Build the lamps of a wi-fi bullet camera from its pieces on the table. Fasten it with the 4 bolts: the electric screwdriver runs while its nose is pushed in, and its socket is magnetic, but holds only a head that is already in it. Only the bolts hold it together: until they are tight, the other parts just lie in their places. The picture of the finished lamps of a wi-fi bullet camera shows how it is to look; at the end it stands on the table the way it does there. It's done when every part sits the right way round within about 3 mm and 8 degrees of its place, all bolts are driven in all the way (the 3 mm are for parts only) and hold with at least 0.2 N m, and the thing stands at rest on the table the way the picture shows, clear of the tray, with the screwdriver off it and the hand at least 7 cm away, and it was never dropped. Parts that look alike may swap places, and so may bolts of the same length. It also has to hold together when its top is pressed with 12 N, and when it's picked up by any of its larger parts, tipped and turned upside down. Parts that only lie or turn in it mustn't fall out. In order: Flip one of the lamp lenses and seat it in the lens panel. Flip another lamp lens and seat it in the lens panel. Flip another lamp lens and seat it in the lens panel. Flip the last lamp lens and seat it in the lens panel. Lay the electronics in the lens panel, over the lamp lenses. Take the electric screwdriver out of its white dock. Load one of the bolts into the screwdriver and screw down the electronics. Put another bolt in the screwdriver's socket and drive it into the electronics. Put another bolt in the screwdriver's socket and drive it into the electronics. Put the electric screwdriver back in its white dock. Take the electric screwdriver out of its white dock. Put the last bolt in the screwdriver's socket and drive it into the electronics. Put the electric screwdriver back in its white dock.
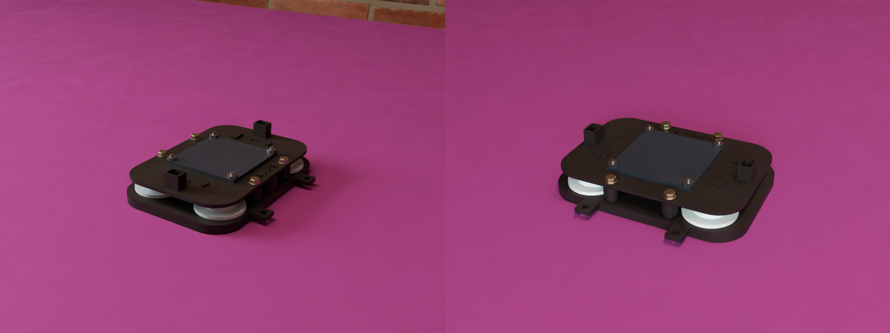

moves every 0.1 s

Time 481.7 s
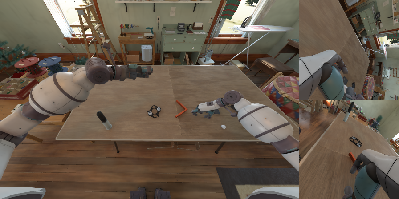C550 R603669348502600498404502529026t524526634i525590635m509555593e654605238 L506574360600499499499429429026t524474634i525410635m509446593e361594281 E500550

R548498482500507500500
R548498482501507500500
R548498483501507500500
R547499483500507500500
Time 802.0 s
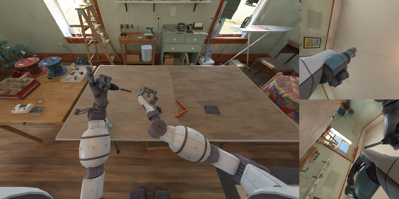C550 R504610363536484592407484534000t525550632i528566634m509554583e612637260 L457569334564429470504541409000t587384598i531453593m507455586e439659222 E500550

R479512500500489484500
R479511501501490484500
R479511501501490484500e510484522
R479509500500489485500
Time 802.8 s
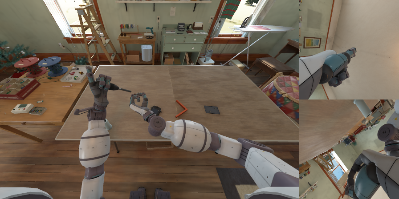C550 R484616362501473596404525508000t525550632i528566634m509554583e617626276 L457568334564429470504541409000t587384598i531453593m507455586e439659222 E500550

R483491495500497497500
R486489494t501502500
R489489494e493497511
R494493495
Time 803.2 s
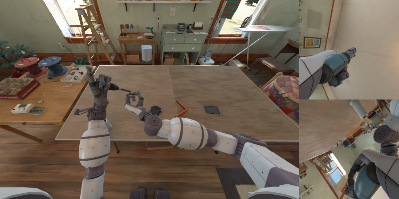C550 R478612360497473596404528505000t525551632i528567634m509554583e613625281 L457568334564429470504541409000t587384598i531453593m507455586e439659222 E500550

R498497498
Ri500498499
hold
hold
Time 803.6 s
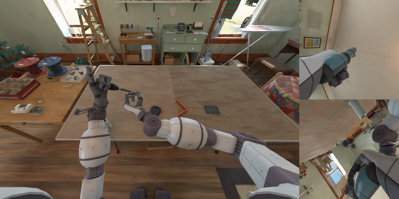C550 R477611359497473596404528505000t525551632i528567634m509554583e613624282 L457568334564429470504541409000t587384598i531453593m507455586e439659222 E500550

hold
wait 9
R500499499500500499500
R500498499
R500497499501500499500
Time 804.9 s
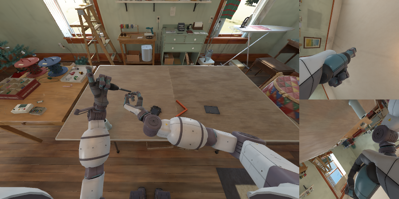C550 R477611359497473596404529505000t525551632i528567634m509554583e613624282 L457568334564429470504541409000t587384598i531453593m507455586e439659222 E500550

R501498499t500501499
hold
hold
Rt500502499
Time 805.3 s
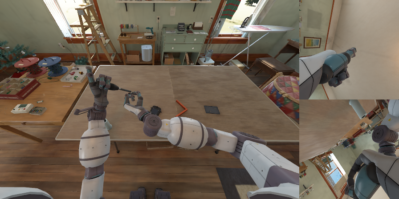C550 R477610359497473596405529505000t525551632i528567634m509554583e613624282 L457568334564429470504541409000t587384598i531453593m507455586e439659222 E500550

hold
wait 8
R500500500500499500500
R499499499
R497498498501499500500
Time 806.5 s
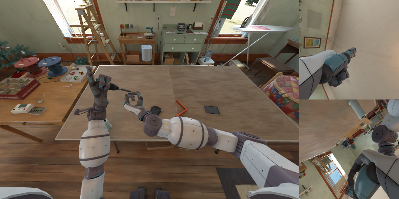C550 R477610359496472596404529504000t525551632i528567634m509554583e613623282 L457568334564429470504541409000t587384598i531453593m507455586e439659222 E500550

R496497497
R496497497501499500500
R497496498
R497497499
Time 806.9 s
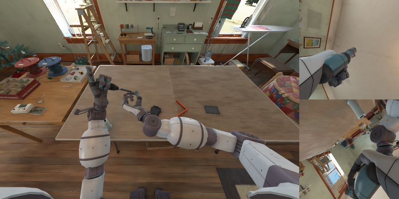C550 R475609358495471596404529504000t525551632i528566634m509554583e613624283 L457568334564429470504541409000t587384598i531453593m507455586e439659222 E500550

R497498500
R497499500
R497499500
R497499499
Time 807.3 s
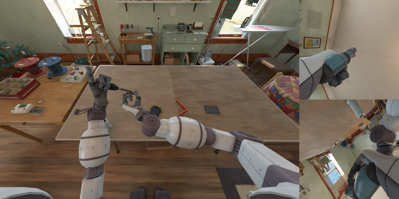C550 R474608358495471596404529504000t525551632i528567634m509554583e612624283 L457568334564429470504542409000t587384598i531453593m507455586e439659222 E500550

R498499498
R499500498t499502499
R499500498
R499500498501501498500t499503499i500497499m500501499 Lm500499495
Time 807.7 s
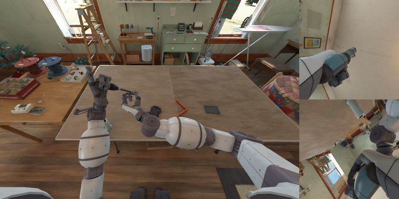C550 R474609357495471596405530504000t525550633i528567634m509554583e611624283 L457568334564429471504541409000t587384598i531453593m507455586e439659222 E500550

R499499499501502497500t499504498m500501498
R499498500500502496500m500501497
R499498500500502495500i501497498
R500499499501503494500m500500498 L501500500
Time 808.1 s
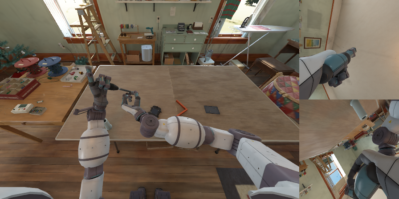C550 R474608357496470595407536507000t525550633i528566635m509556580e610623285 L457568334565430471504542409000t587384598i531453593m507455585e439659222 E500550

R500499499501504493500
R500498499500504492500
R500497499500503493500 Lm501499495
R500497499501503494500
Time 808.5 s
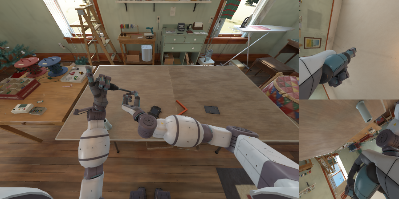C550 R474608357497470595412545512000t525550633i528566635m509555579e608622289 L457568334565429471504541409000t587384598i531453593m507455586e439659222 E500550

R498497498501502496500
R497496498500501498500
R497496498500501499500
R498496498500501499500
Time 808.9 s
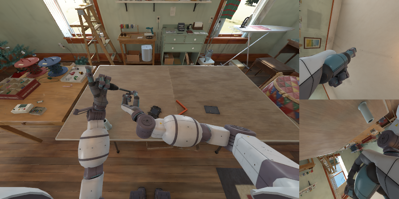C550 R474607357498469595413548514000t526550633i528567635m509555579e607622290 L457568334565430471504542409000t587384598i531453593m507456586e438659222 E500550

R498496498
Rt498502499i500498499m500500501
R500496498m500500502
R501496497m500500503
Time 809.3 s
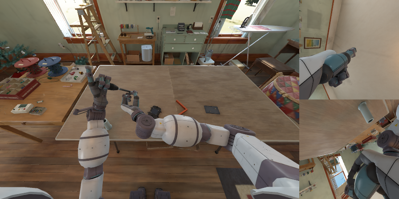C550 R474607356498470595414549514000t525551633i528566635m509555580e606622290 L457568334565430471504542409000t587384598i531453593m507456586e438659221 E500550

R500496498
R498497499 Lm500499494
hold
R498497500m500499501
